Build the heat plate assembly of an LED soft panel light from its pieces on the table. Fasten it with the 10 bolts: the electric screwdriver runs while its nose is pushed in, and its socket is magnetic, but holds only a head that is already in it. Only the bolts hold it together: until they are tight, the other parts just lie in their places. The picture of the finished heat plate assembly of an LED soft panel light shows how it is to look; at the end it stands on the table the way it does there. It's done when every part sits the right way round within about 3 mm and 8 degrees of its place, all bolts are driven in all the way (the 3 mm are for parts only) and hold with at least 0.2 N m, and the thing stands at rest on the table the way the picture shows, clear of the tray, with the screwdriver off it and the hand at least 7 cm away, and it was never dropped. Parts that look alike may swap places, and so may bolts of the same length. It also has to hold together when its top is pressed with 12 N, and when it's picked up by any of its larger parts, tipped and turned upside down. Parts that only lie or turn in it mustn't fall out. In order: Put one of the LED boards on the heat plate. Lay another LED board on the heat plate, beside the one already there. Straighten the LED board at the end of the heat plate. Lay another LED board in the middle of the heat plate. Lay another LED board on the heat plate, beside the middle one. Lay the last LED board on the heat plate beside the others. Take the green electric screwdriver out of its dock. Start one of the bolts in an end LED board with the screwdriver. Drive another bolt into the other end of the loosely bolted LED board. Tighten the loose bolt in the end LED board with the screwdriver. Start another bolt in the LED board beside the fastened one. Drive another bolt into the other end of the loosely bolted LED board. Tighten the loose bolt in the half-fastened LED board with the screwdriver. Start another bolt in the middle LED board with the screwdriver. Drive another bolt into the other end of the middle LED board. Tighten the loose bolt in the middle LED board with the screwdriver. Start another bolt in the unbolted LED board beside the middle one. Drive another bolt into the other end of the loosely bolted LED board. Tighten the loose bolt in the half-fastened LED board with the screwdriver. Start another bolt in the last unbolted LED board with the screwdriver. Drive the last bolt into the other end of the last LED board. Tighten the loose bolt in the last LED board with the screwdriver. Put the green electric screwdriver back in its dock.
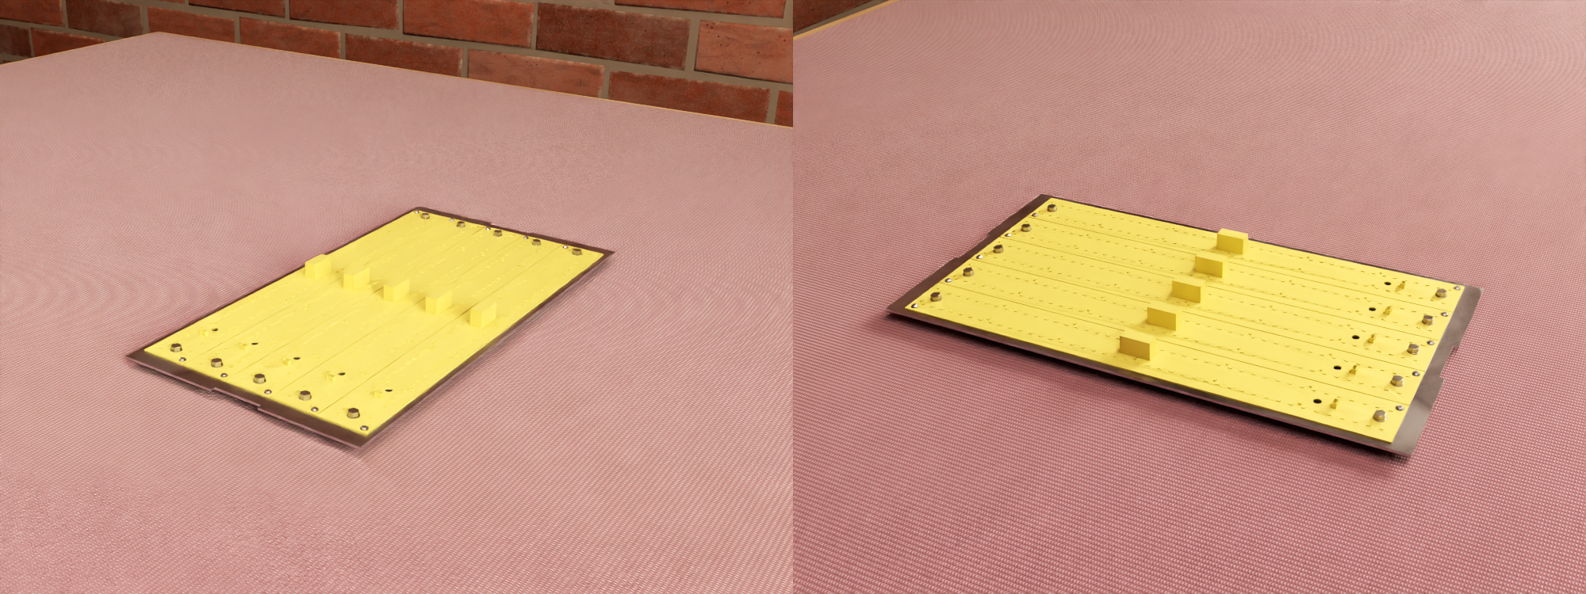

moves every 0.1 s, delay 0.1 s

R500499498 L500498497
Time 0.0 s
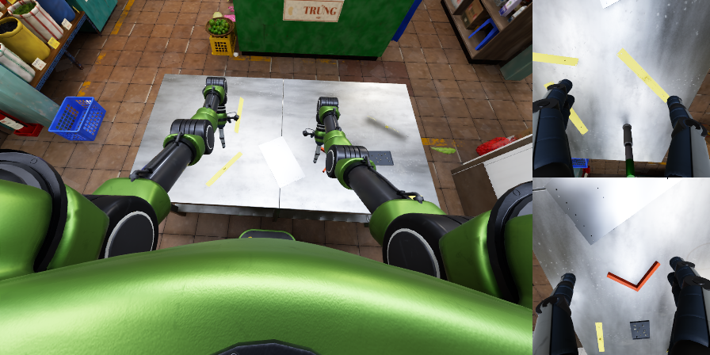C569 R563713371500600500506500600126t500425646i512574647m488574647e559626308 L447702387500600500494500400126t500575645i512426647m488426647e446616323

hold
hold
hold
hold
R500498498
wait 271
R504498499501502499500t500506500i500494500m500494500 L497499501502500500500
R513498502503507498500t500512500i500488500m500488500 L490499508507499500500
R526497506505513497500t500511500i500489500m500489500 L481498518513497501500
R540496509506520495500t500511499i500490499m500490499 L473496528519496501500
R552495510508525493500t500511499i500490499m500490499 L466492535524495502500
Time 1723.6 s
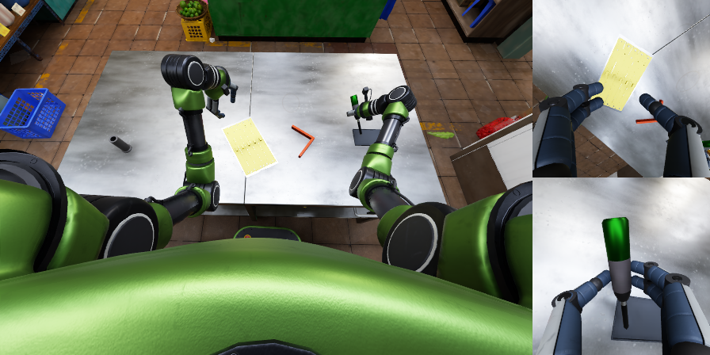C570 R606678400509578562594473520023t500479645i512519646m488519646e579638290 L464635367502599517564486576050t500534645i512467646m488468646e447646288

R434490496508492508500 L470498544501493500500
R434491496508492508500 L475497537501494500500
R435492495508492509500 L481497529501496501500
R436493494508492509500 L487497520501497501500
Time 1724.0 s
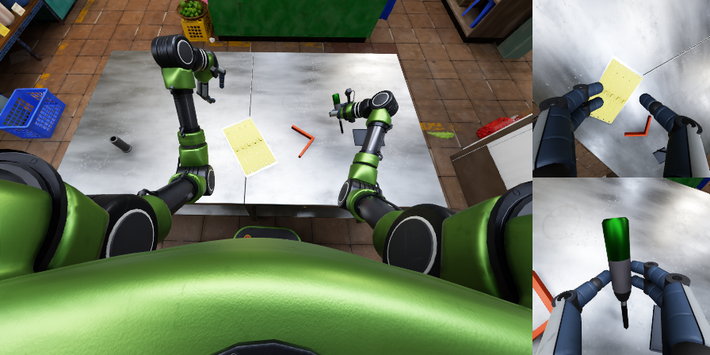C570 R584675398496572569594479527023t500479645i512519646m488519646e571644284 L453635384500599516557486581050t500534645i512467646m488468646e444641298

R437493493509492509500 L494498510
R438492494509492508500
R437492494508492508500 L500499500
R437492494508491508500
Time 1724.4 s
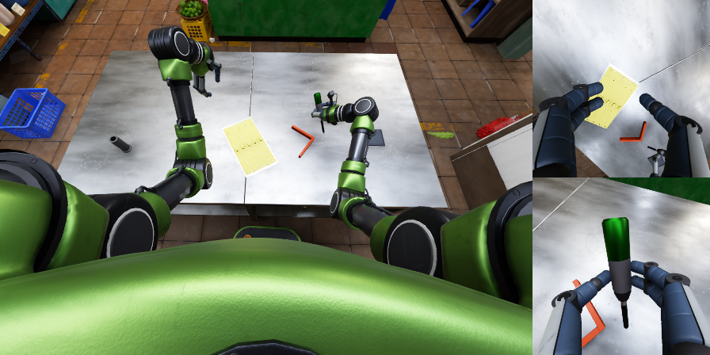C570 R559672397481563575593486534023t500479645i512519646m488519646e565648278 L448634391499599517554487583050t500534645i512467646m488468646e443638302

R438492494508491508500
R439493494508492508500
R439493495509492509500
R439493496509492509500
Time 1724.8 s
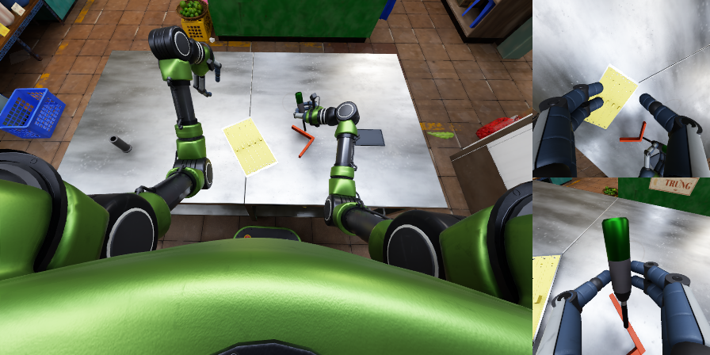C570 R540670396470555578590490542023t500479645i512519646m488519646e560650274 L448634391499599517554486583050t500534645i512467646m488468646e443638302

R440495495508492508500
R440495495508492508500
R438495494508492508500
R438494493508492509500
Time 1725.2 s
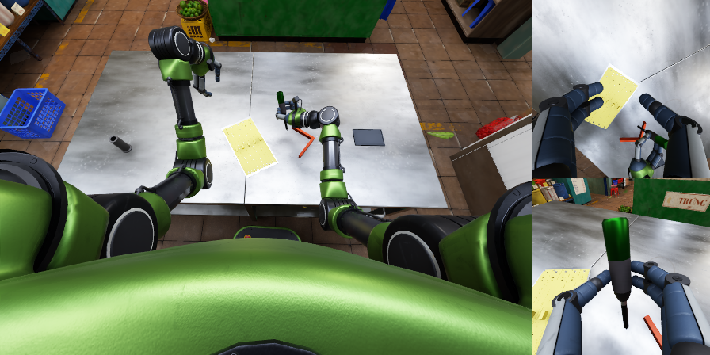C570 R516668394457543579587495550023t500479645i512519646m488519646e556650272 L448634391499599517554486583050t500534645i512467646m488468646e443638302

R438495492508492508500
R440495492508492508500
R441495493509492508500
R443495494509492509500
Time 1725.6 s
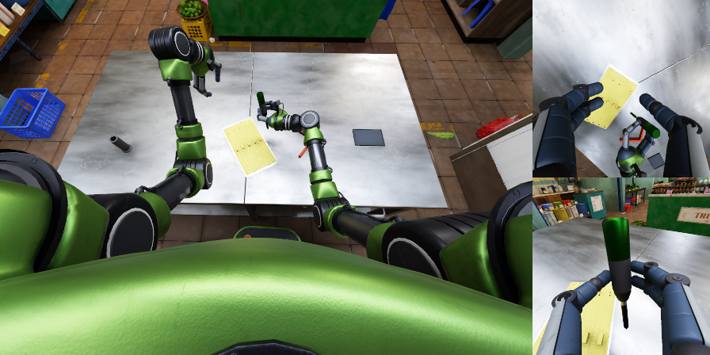C570 R495667392446531578582498557023t500479645i512519646m488519646e552650273 L448634391499599517554486583050t500534645i512467646m488468646e443638302

R443497494508491508500 L500499499
R443497495508491508500
R442497497508492508500
R444498497508492508500
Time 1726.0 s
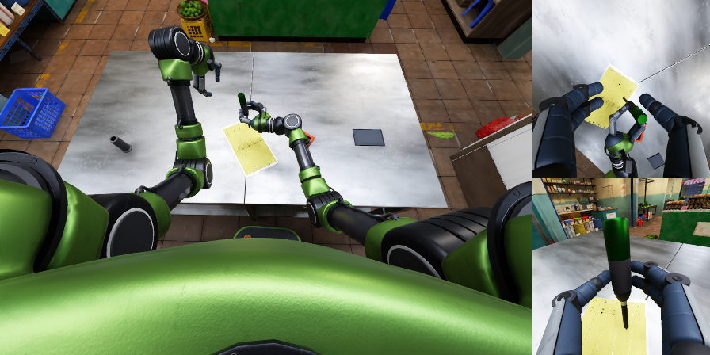C570 R475665391436517575576500565023t500479645i512519646m488519646e546648277 L448634391499599517554486583050t500534645i512467646m488468646e443638302

R448499498507493507500
R456501497506494506500
R464503496505495505500
R475507496504496504500
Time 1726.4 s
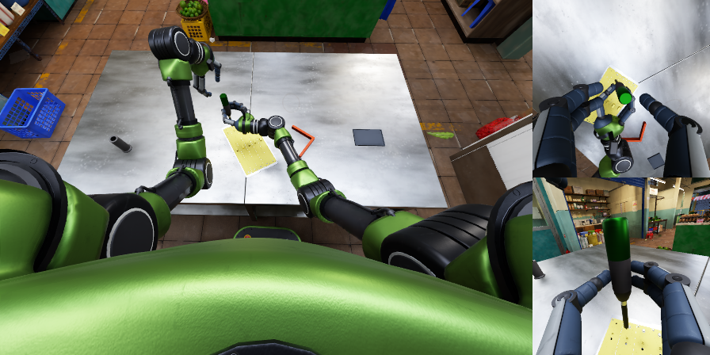C570 R456665390429505570570500571023t500479645i512519646m488519646e539643285 L448634391499599517554486583050t500534645i512467646m488468646e443638302

R485511497
R494511498
R499507498
hold
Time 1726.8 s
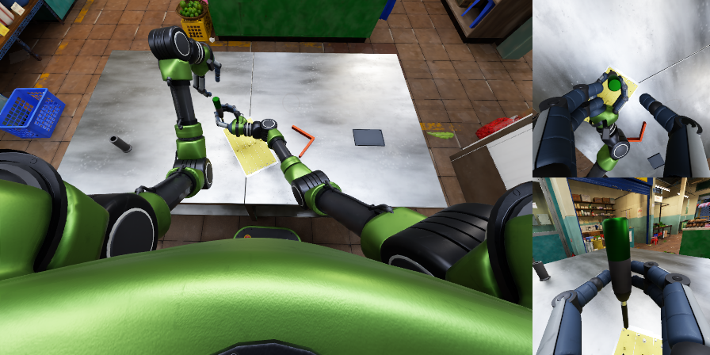C570 R449669389427500568568500573023t500479645i512519646m488519646e535639290 L448634391499599517554486583050t500534645i512467646m488468646e443638302

hold
hold
R501499499
hold
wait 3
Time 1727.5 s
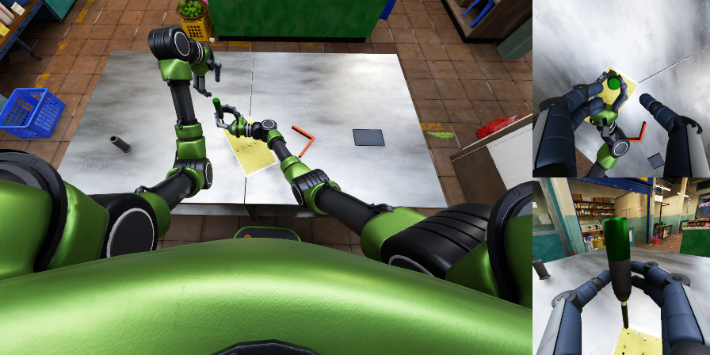C570 R449670389427500568568500573023t500479645i512519646m488519646e535639290 L448634391499599517554486583050t500534645i512467646m488468646e443638302

hold
hold
hold
hold
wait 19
